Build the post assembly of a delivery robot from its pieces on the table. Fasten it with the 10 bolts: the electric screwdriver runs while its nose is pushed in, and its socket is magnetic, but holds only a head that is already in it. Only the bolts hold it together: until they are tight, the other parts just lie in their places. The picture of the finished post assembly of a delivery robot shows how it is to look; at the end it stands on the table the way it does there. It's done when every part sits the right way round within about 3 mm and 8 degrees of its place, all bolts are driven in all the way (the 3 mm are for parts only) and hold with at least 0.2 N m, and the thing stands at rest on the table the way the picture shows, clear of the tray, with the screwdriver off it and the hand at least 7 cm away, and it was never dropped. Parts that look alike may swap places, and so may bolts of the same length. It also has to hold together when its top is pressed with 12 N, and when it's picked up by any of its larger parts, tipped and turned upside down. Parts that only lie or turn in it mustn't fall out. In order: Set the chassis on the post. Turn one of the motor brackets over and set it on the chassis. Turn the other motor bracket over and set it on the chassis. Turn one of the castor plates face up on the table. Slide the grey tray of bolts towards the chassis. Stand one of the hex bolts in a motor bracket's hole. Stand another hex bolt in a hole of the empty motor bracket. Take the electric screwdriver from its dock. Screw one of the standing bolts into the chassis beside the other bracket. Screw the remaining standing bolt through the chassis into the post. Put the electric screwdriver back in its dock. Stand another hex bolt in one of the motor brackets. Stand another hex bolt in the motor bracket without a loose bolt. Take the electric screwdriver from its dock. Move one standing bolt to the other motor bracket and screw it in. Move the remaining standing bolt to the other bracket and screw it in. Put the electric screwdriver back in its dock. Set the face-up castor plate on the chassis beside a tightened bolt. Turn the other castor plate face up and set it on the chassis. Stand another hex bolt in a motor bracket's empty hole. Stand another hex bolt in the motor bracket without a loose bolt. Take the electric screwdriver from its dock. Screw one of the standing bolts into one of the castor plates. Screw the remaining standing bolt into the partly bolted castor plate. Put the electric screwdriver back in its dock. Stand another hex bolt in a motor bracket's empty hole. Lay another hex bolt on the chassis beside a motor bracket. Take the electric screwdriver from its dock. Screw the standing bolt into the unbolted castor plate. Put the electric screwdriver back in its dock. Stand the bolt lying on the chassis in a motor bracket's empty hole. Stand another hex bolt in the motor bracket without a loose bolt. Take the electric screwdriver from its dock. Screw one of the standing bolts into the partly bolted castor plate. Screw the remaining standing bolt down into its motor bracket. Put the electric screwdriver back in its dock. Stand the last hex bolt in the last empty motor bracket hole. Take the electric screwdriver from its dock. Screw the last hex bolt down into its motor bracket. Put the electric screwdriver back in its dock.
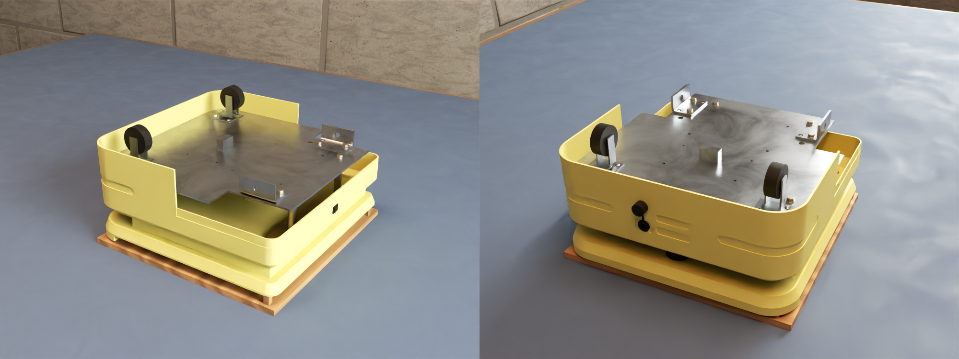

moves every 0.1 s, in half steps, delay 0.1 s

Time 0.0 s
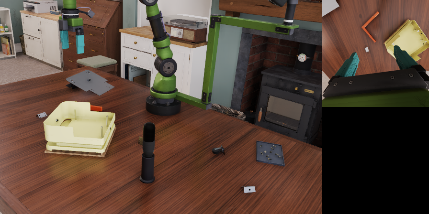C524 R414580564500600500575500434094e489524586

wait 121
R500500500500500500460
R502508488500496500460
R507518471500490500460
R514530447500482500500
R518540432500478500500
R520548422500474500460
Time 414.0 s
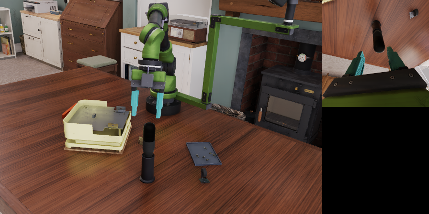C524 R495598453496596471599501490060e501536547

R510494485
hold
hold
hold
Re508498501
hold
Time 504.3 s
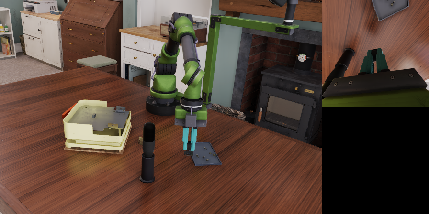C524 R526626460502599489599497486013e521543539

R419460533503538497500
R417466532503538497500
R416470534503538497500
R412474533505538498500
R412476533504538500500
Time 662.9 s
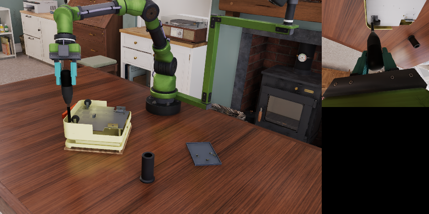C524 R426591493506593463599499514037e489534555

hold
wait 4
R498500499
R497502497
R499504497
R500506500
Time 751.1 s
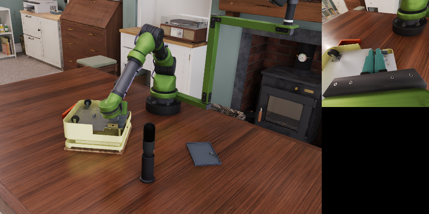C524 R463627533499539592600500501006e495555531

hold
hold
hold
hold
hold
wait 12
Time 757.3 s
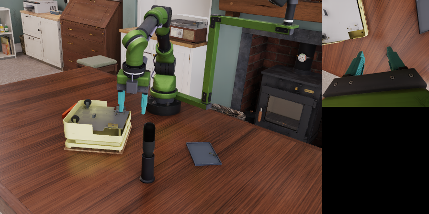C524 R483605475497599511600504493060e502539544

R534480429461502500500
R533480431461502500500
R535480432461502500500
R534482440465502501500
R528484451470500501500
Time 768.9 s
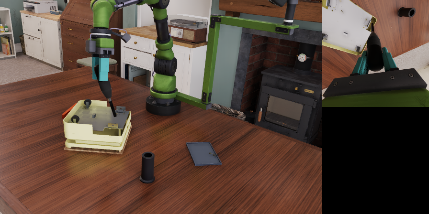C524 R453586495499597476557481420037e499525571

R496524516503510497500
R504516501
R503504499500500500500
hold
hold
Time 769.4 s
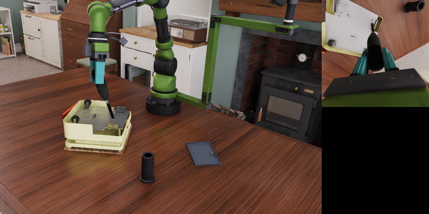C524 R450590500499598478549481415037e499525572

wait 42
R502500501
R507504498
R511508498
R511512500
R506512500
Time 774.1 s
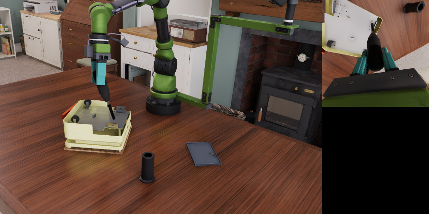C524 R452592499499598478549481415037e499524573

R504512500
R504512500
R504510500
R504506500
R502504501
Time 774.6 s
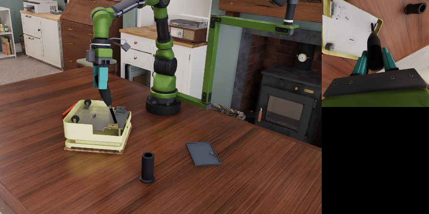C524 R453595499499598478549481415037e500524573

R502502501
hold
R500500500498496499500
R501500498494482500500
R503498497489468500500
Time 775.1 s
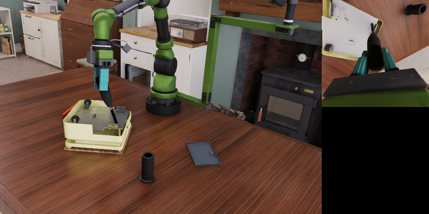C524 R454596499500597478550481416037e500524573

R503498497489464502500
R503498499489464502500
R503498499487464499500
R503498497487462499500
R503498497489462502500
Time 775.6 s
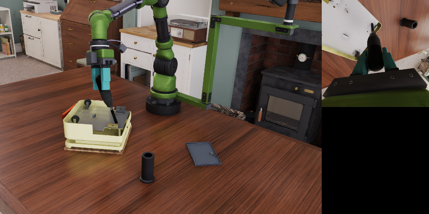C524 R454596499508595469573473437037e499524575

R503500499489464502500
R504500500489464500500
R504500500489462500500
R505500498489462502500
R504500500487464499500
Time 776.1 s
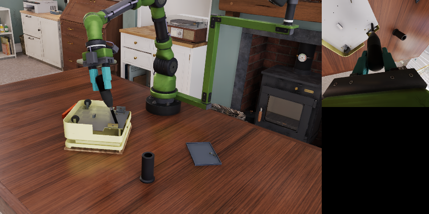C524 R455596498519591463590469469037e496525574

R504500500487464499500
R504500500487462501500
R504500500489462502500
R504500500491468501500
R502498501494482500500
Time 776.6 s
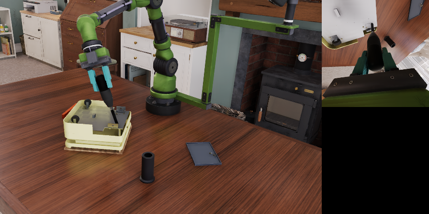C524 R456596498531587462595468505037e492526573

R500494500
R498490499
R503482499500500504500
R520474499501500520500
R537468497502500533500
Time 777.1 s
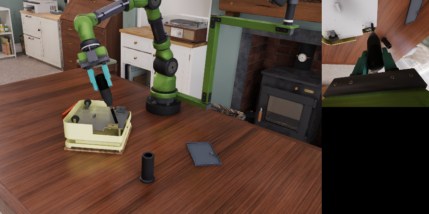C524 R457593498532587462595471513037e494525574

R548468497503500537500
R542474497502500533500
R524484499501500520500
hold
R500498500
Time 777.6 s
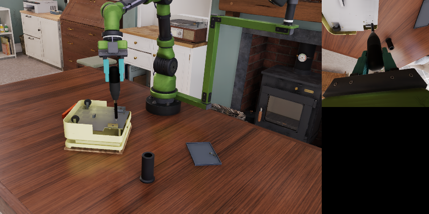C524 R466588497508593464599497513037e504522582

hold
hold
hold
hold
hold
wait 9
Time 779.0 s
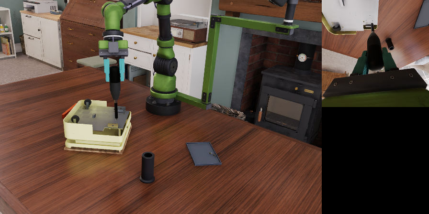C524 R466588497508593464599496513037e504522582

hold
hold
hold
hold
hold
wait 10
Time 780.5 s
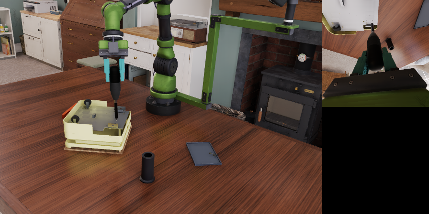C524 R466588497508593464599496513037e504522582

hold
hold
hold
hold
hold
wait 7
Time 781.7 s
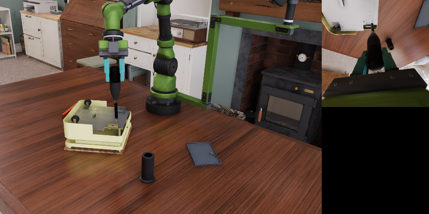C524 R466588497508593464599496513037e504522582

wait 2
R499498502
R483496515
R464494533
R443494553499500502500
R432492566
R422492573501500503500
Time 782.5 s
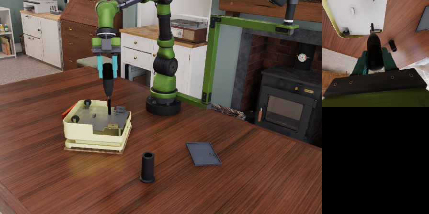C524 R457587505507593464599497513037e504522584

R422494575
R422496575
R420498574499500502500
R426504570
R436510561501500503500
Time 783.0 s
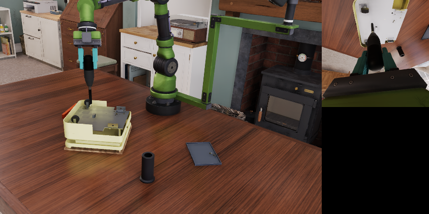C524 R436586525506593464599498513037e500522585

R459520540
R480528518
R497520503
hold
hold
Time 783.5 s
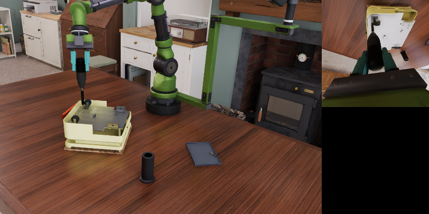C524 R429591532506593465599499513037e496523584

R500498500
hold
hold
hold
hold
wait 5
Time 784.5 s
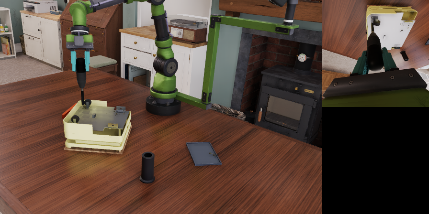C524 R429591532506593465599499513037e496523584

hold
hold
hold
hold
hold
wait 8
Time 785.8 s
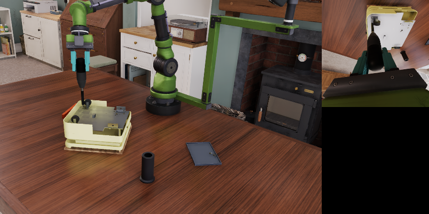C524 R429591532506593465599499513037e496523584

hold
hold
hold
hold
hold
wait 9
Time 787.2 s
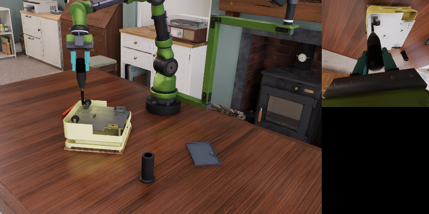C524 R429591532506593465599499513037e496523584

hold
hold
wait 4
R500500500
R499502497
R499506497
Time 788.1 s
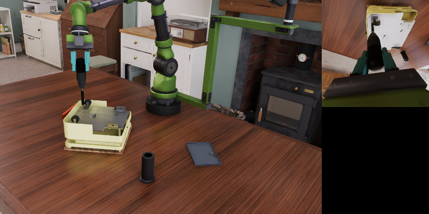C524 R429592532506593465599499513037e496523584

R498508499
R499508502
R499506504
R499504504
R499504504
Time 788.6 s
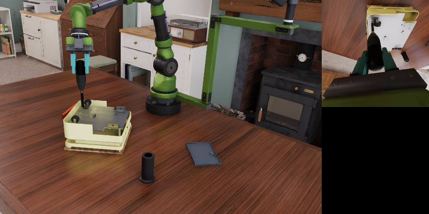C524 R429594532506593464599499514037e495523583

R501504503
R500498500500500500500
hold
hold
hold
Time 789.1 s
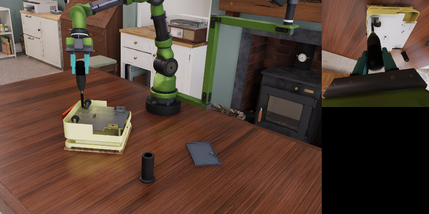C524 R429594532506593464599499513037e495523583

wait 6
R501500496
R503500493
R505500493
R501500496
R497500501
R495500507
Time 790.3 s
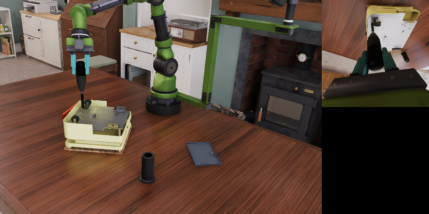C524 R429594531505594465599499513037e495523583

R497500507
R500498504
R502500501
R501500498
hold
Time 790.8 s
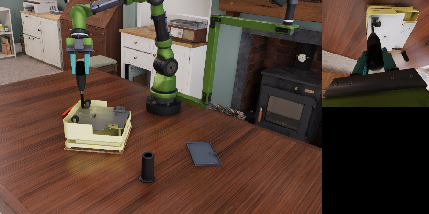C524 R429594532506593464599499513037e495523583

R501500498
hold
hold
hold
hold
hold
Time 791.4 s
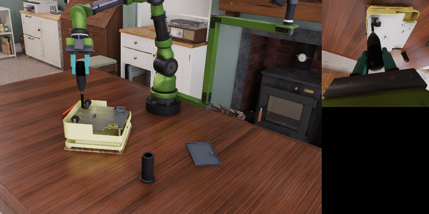C524 R429594532506593464599499514037e495523583

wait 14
R500502500
R500506500
R500510500
hold
R500508500
R500508500
R500510500
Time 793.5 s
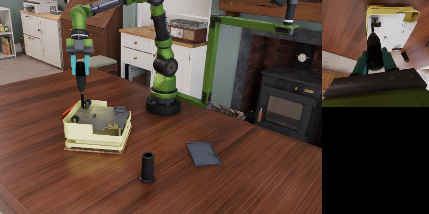C524 R429595532506593464599499513037e495523583

hold
hold
hold
R501508498
R501510498
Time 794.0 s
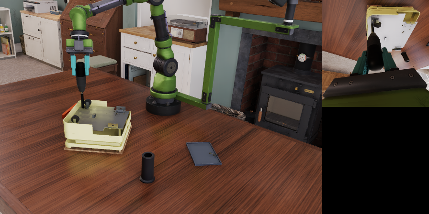C524 R429595532506593464599499513037e495523583

hold
hold
R500508500
hold
R500510500
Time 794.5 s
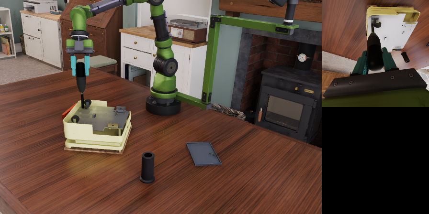C524 R429596532506593464599499514037e495523583

hold
hold
hold
hold
R500510500
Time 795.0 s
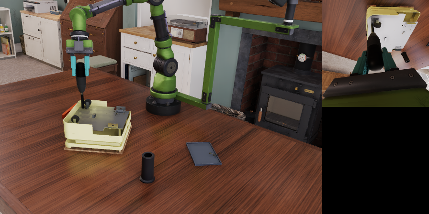C524 R429596532506593464599499513037e495523583

hold
hold
hold
R501510498
hold
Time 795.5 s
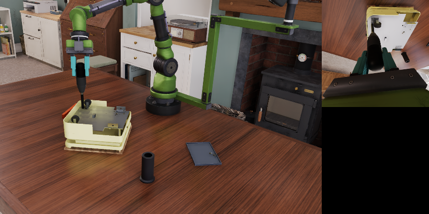C524 R429596532506593464599499513037e495523583

hold
hold
R500510500
hold
hold
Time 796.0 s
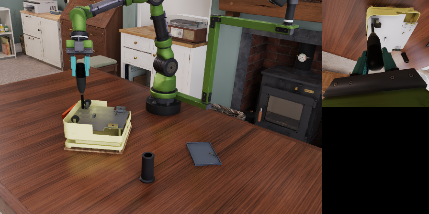C524 R429596532506593464599499514037e495523583

hold
hold
hold
R500508500
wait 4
Re495500507
R501504498
R500494500
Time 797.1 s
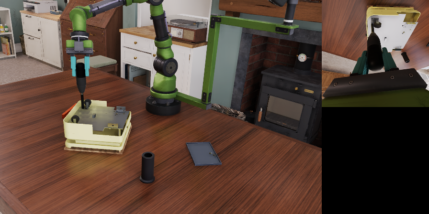C524 R429596532506593464599499513037e494523583

R500482500
R500474500
R500464500
R500472500
R500482500
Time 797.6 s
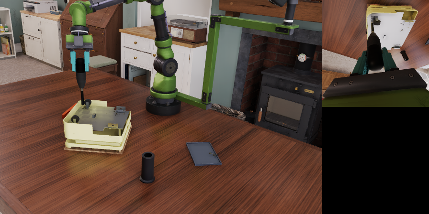C524 R429591532506593464599499513037e495523584

hold
R500496500
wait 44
R502492501500502500500
R507478505498508499500
R518468509494514500500
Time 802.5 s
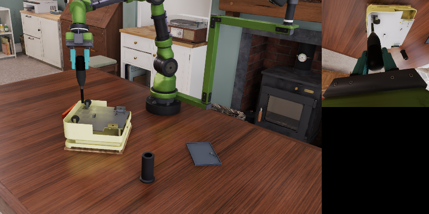C524 R429589532506593464599499513037e496523585

R537472514487522499500
R556482517486528499500
R563488520484530496500
R565492521485530494500
R564494523485530494500
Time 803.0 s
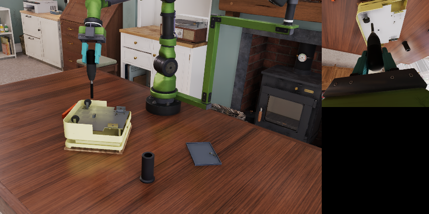C524 R440583536498589454600498492037e511521594

R566498523483528493500
R566500523481528493500
R560506521483526493500
R551514518485522494500
R537520510487518495500
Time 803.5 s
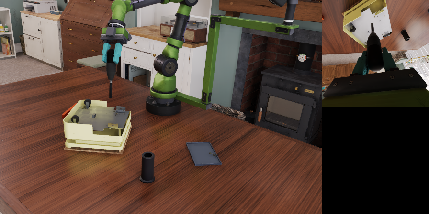C524 R457584541488581442594490467037e534526606

R519522501493510495500
R506520496497504497500
R501512498
R500502500
hold
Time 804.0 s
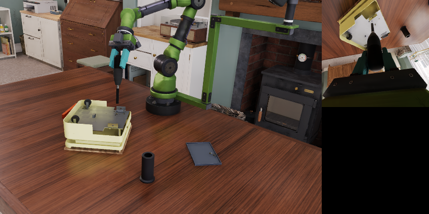C524 R462589542486577438590485460037e540528609

hold
Re495500513
hold
hold
hold
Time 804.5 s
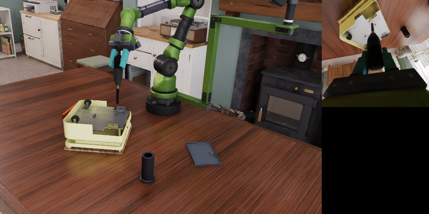C524 R462589542486577438590485460037e539528610

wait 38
R500498496
R506496474502500501500
R511494449504500500500
R516492425508500501500
R519490407508500501500
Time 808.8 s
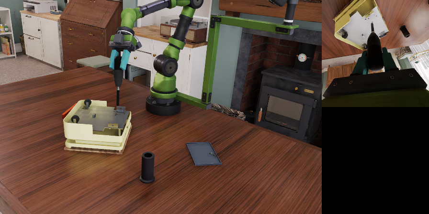C524 R464588532485580441590487459037e536527607

R525490398508500501500
R528492395509500499500
R530492396509500499500
R530492396508500501500
R532492396508500501500
